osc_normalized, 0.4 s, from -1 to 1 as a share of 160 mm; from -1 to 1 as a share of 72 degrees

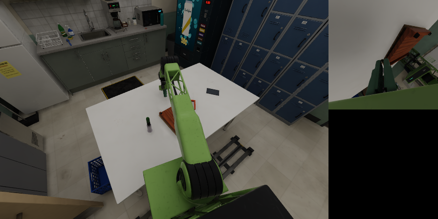R 886 -149 64, -77 14 -63, -50 -74 45, 6. Base. Head -19 50. Camera 13 169 964, 61 -21 -77, -33 -94 0

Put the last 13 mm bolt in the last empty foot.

[-0.217, -0.180, 0.093, -0.418, -0.103, -0.205, 1.00, 0.000, 0.000, 0.000, 0.000, 0.000]
